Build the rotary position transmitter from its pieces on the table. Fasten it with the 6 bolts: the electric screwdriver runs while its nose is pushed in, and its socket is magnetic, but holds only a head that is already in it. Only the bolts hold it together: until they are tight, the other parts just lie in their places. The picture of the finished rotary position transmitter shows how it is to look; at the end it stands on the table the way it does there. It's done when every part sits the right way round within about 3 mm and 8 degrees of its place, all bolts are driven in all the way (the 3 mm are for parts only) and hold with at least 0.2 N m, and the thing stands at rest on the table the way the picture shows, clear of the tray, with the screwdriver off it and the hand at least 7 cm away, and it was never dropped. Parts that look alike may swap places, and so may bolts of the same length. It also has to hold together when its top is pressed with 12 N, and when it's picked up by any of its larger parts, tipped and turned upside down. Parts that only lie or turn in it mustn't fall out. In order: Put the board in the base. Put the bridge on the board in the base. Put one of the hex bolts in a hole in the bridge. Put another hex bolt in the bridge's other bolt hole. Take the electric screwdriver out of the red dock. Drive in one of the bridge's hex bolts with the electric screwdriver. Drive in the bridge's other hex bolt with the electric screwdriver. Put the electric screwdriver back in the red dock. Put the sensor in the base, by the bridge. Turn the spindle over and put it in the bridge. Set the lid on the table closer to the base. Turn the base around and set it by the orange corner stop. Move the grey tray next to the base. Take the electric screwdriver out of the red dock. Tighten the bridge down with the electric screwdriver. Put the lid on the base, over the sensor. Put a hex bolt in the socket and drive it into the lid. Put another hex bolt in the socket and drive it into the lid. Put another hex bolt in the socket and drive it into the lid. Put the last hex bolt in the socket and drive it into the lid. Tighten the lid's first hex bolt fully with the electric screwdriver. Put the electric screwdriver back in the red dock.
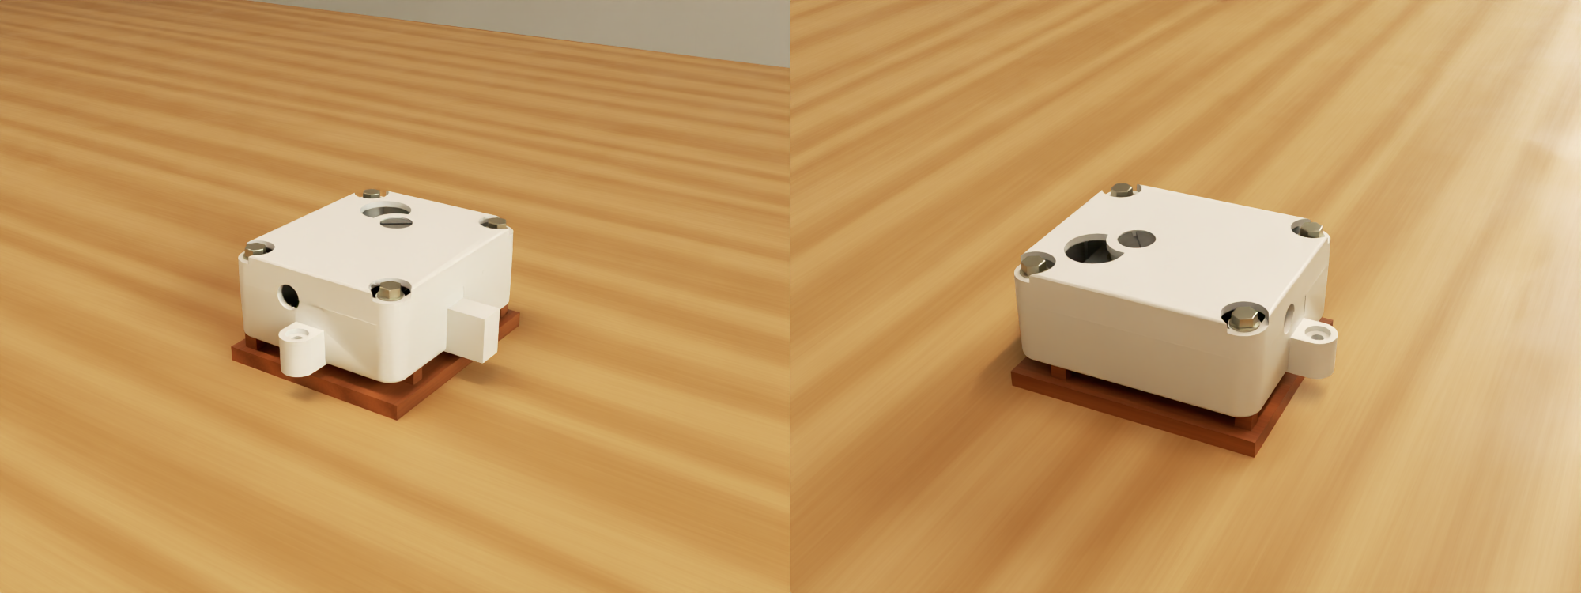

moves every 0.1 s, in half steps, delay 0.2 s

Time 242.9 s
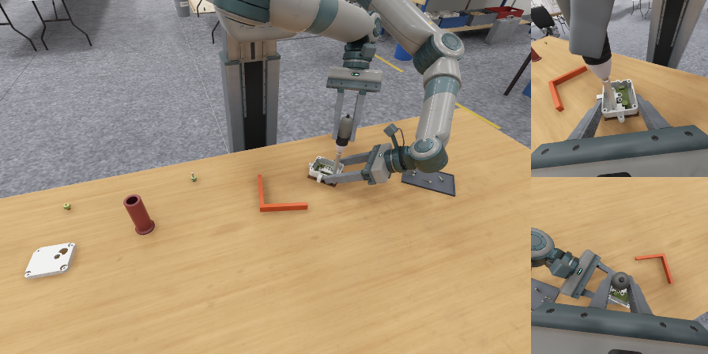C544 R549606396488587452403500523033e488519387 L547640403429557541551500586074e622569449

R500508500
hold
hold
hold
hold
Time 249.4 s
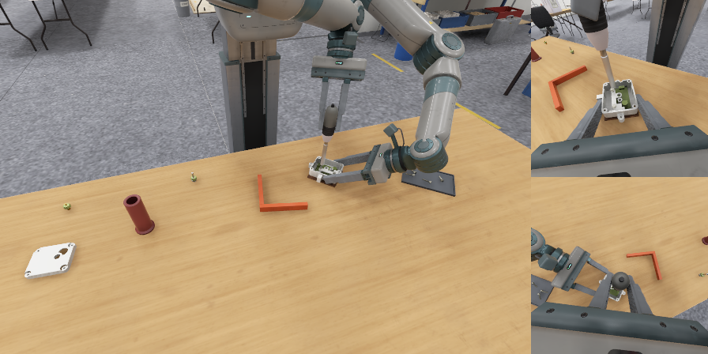C544 R539601401490588453403501522032e482514385 L547640403429557541551500586074e622569449

hold
hold
hold
hold
hold
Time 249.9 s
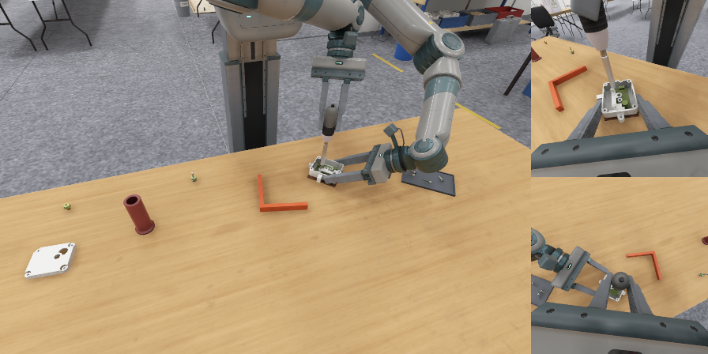C544 R539601401490588453403501522032e482514385 L547640403429557541551500586074e622569449

hold
hold
hold
hold
hold
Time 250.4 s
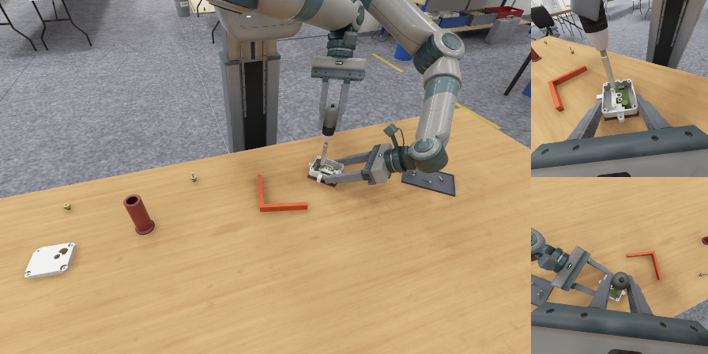C544 R539601401490588453403501522032e482514385 L547640403429557541551500586074e622569449

hold
R498500500498500500500
R498502500497500503500
hold
hold
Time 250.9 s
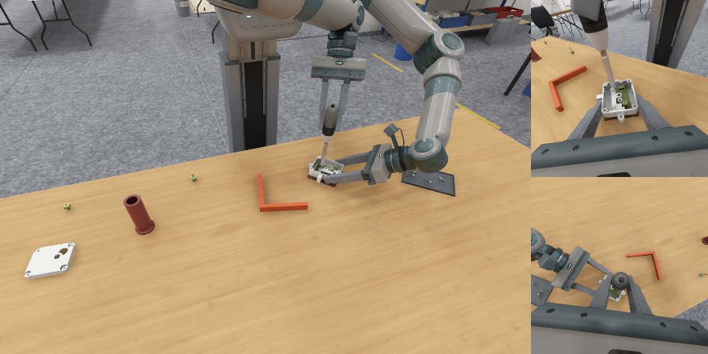C544 R540601401490588453403501522032e483514385 L547640403429557541551500586074e622569449

hold
hold
hold
hold
hold
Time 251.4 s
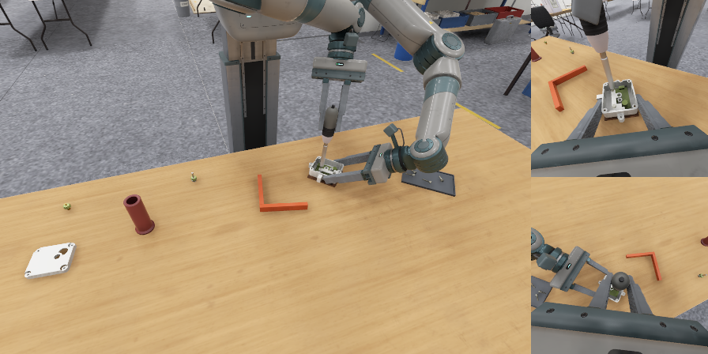C544 R540602401489587452403500522032e484514386 L547640403429557541551500586074e622569449

hold
hold
R497500503
R497506503500502498500
R497510503
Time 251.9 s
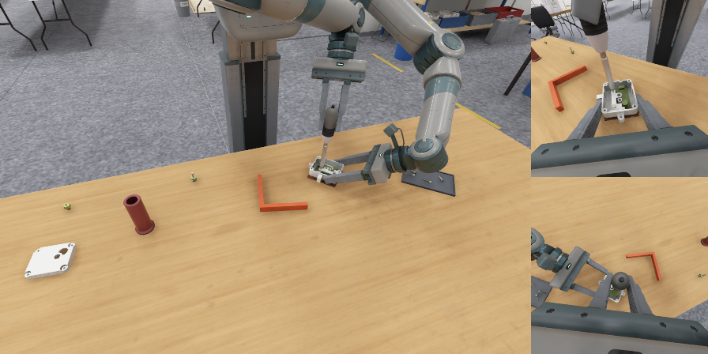C544 R540602401489587452403500522032e484514386 L547640403429557541551500586074e622569449

R499512502
R499514502
hold
hold
hold
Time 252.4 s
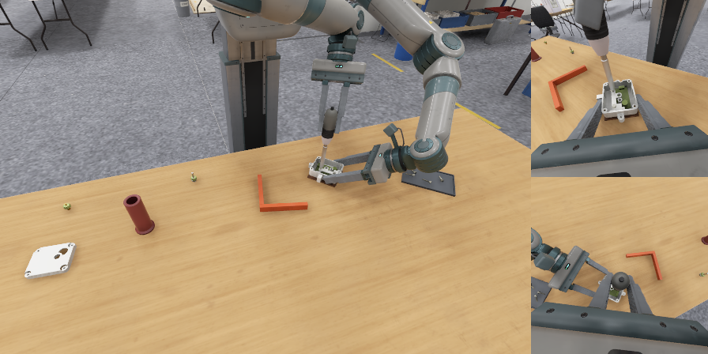C544 R539603401488587451403500523032e484515386 L547640403429557541551500586074e622569449

hold
R499506502
R499508502
hold
R499508502501502498500
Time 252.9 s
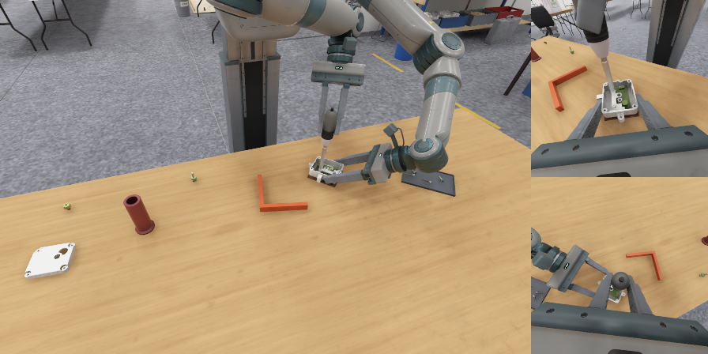C544 R539604401488586451403500523032e484516386 L547640403429557541551500586074e622569449

hold
R499508502
R499508502
hold
R499510502
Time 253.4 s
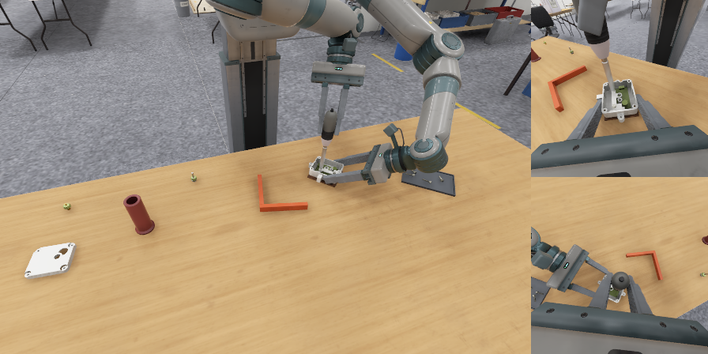C544 R539604401488587451403500523032e485516386 L547640403429557542551500586074e622569449

hold
hold
hold
R499508502
R499510502
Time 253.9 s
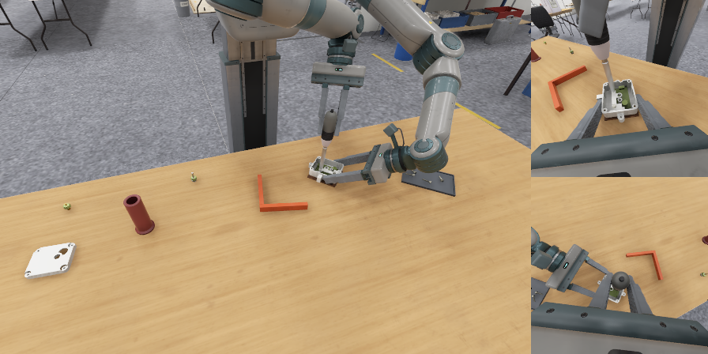C544 R539605401488587451403500523033e485516386 L547640403429557542551500586074e622569449

hold
hold
hold
R498508500
R498510500
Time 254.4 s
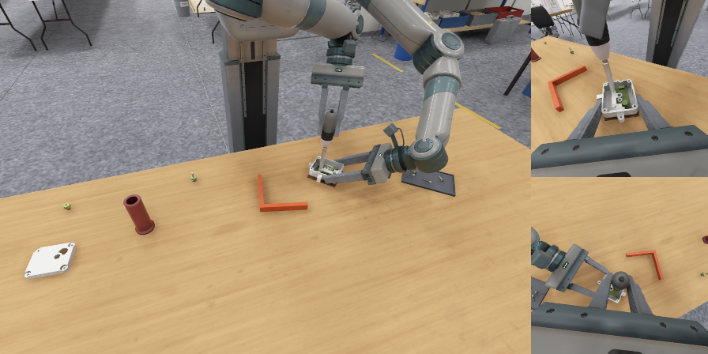C544 R539605401488587451403500523032e485517386 L547640403429557542551500586074e621569449

hold
hold
hold
R499508502
hold
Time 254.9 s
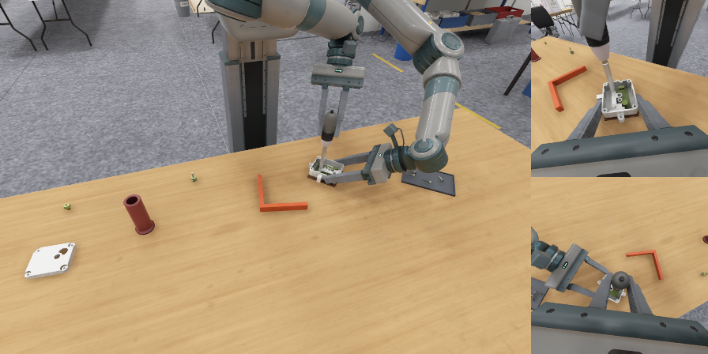C544 R539606401488587452403500523032e484517386 L547640403429557542551500586074e622569449

R499510502
hold
hold
hold
R498508500
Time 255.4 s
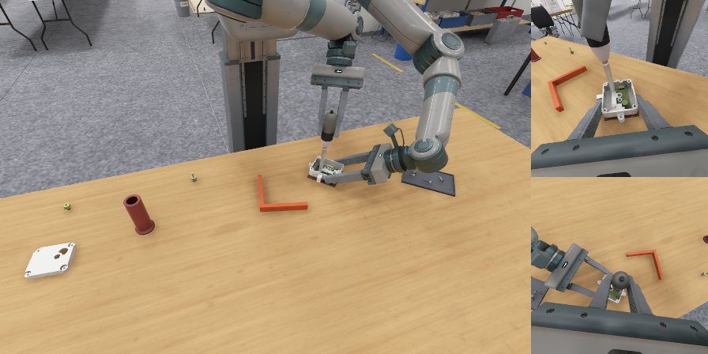C544 R539606401488587451403500523032e485517386 L547640403429557542551500586074e622569449

R498510500
hold
hold
hold
hold
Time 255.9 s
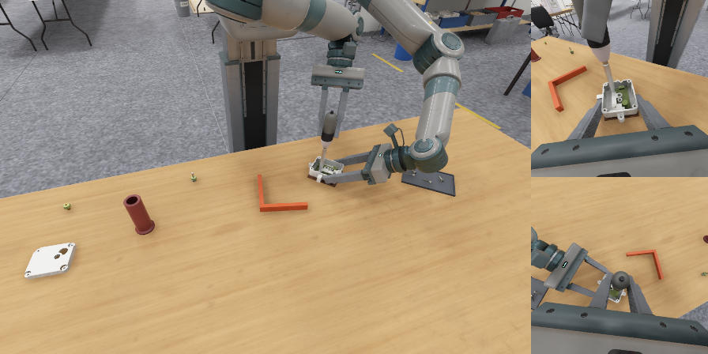C544 R539606401488587452403500523032e485518386 L547640403429557542551500586074e622569449

R498508500
hold
R498510500
hold
hold
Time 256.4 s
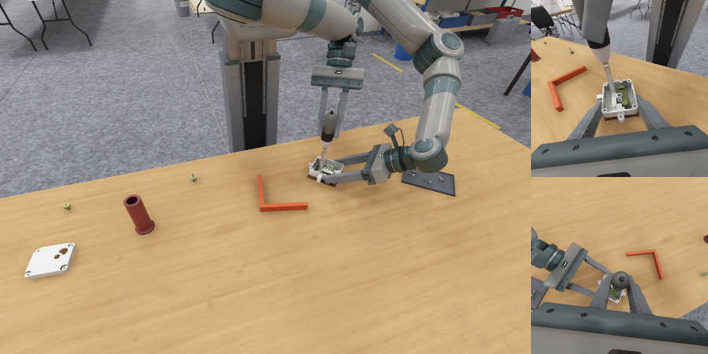C544 R540607401488587452403500523032e485518386 L547640403429557542551500586074e621569449

hold
hold
hold
hold
hold
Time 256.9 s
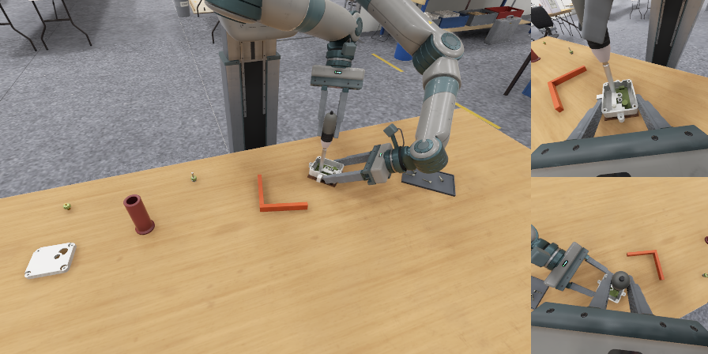C544 R540607401489587451402500522032e485518386 L547640403429557542551500586074e621569449

hold
Re493518496
hold
hold
hold
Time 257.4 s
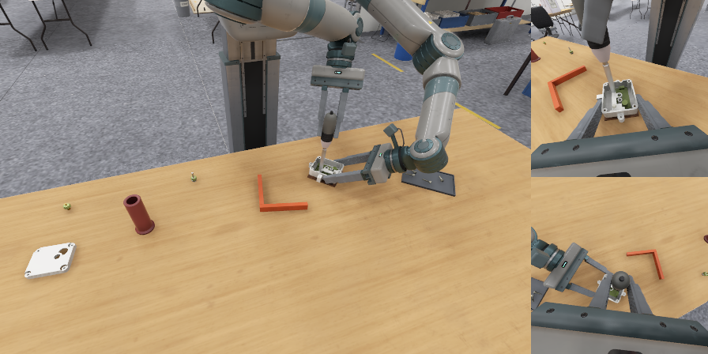C544 R539607401488587452403500523032e484518386 L547640403429557542551500586074e621569449

hold
R498508500
R498498500
R499484502
R499466502
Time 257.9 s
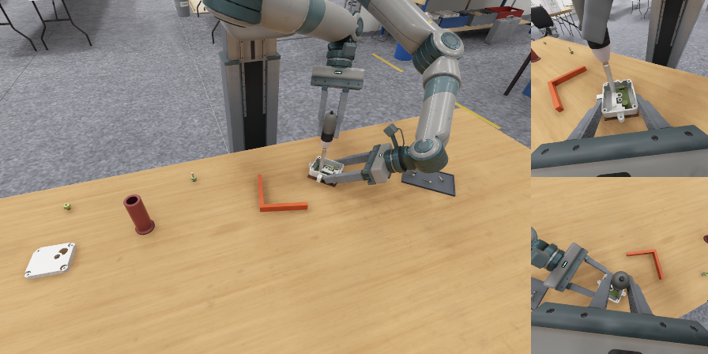C544 R539607401488587452403500523032e484519385 L547640403429557542551500586074e621568449

R497450503
R485428499
R468416493
R440418481500504500500
R413430469500506500500
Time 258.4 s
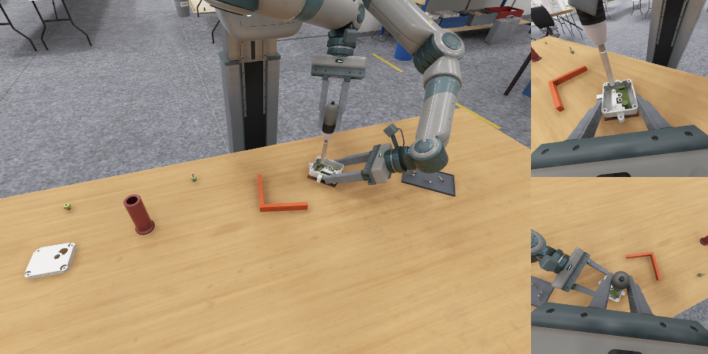C544 R539598401489587452403501523032e483514385 L547640403429557542551500586074e621568449

R392446461502510500500
R379458458502514500500 L498498500500500500524
R375466457502516500500
R373472458500518500500
R373476458500518502500
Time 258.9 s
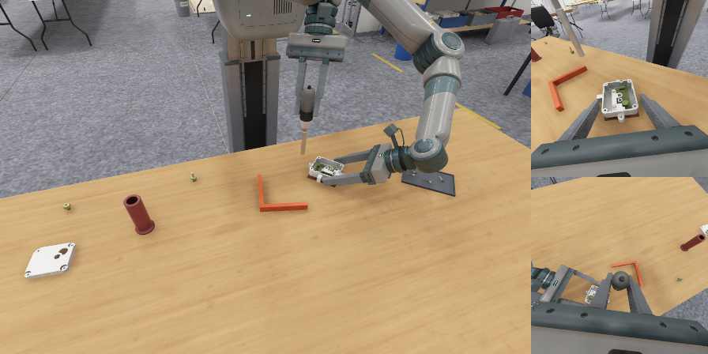C544 R519585394487588454404501529032e463504380 L547640403429557541551500586098e621568449

R371478456500518502500e360484500
R373478456500518502500
R375476455500518500500
R375476457500518500500 L499498502
R377476457500518500500e361492530
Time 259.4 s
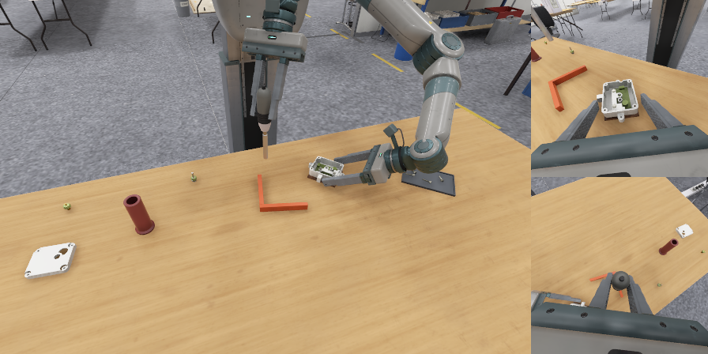C544 R495581385482588456408501539032e434500378 L547640403429557542551500586098e622569449

R377478457500518500500
R379478456500518502500
R377476457499518502500
R377476457499518502500e379502555
R377476457498518500500
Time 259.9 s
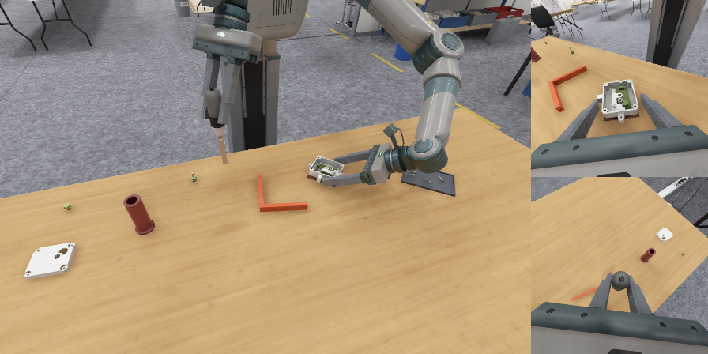C544 R467577374476588459415501552032e404499385 L547640403429557542551500586098e622569449

R379476458498516500500
R379476458499516502500
R382476460499516502500e410514564
R389482462499514502500
R396488467498512500500
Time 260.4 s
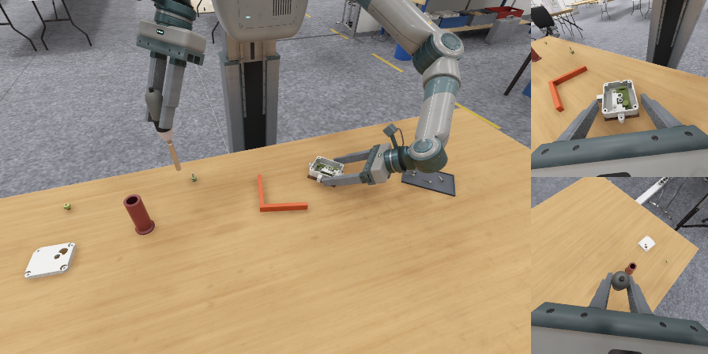C544 R443573366472588462421501561032e379501398 L547640403429557542551500586098e622569449

R409500470
R420512474498506500500e452522542
R440524479
R460534487499502502500
R478538495
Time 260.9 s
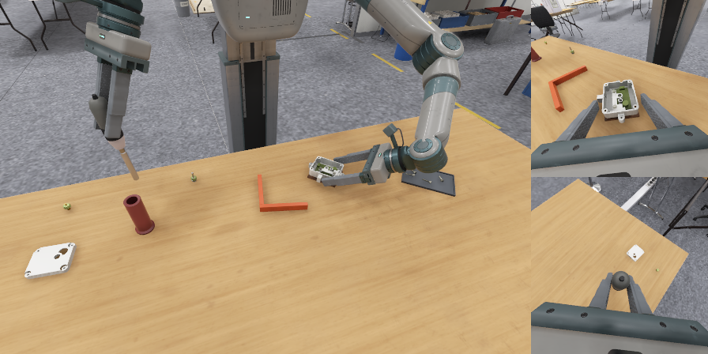C544 R420572357468588464426501568032e363506411 L547640403429557542551500586098e622569449

R491534498
R499522502
hold
R501500504
hold
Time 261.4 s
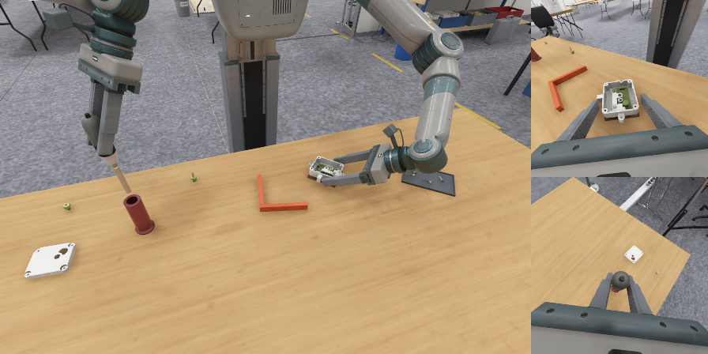C544 R416580355467587464427501568032e360509413 L547640403429557542551500586098e621569449

hold
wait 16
R501502504 L504496501
R501518504 L511490495500502500500
R501538504 L522482489
R502554501 L533474482498502500500
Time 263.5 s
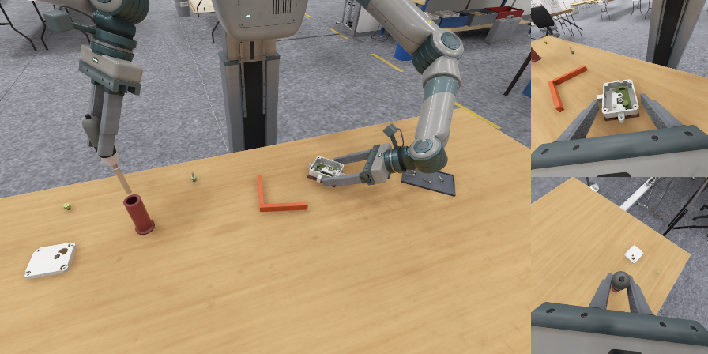C544 R416581355467587464427501568032e360509413 L547640403429557542551500586098e621569449

R502564501 L542468478
R502568501e514520482 L546466477
R503570503499500502500 L544464479e501480485
R503568505e518520479 L541464480
R501566506 L532472486
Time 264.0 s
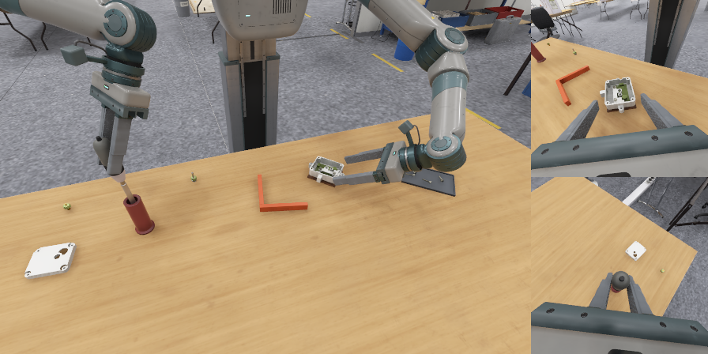C544 R416592355467587464427501568032e361514412 L553636399429557542551501586098e622565448

R501552504 L521480491
R501544504
R502534501
R503524503
hold
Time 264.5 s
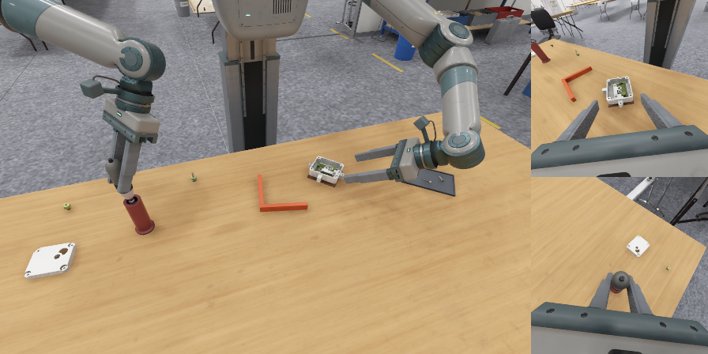C544 R416606355466587463427500568032e364518409 L559631396429557542551501586098e622562446

hold
hold
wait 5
R500500502500502500500
R500504502
R501506504
